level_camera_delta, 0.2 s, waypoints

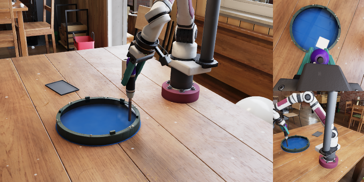R -13 377 927, -31 90 31, 69 0 72, 30. Camera 585, 1 41 91, 100 -3 0

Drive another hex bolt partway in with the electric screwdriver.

R499504498499500500470
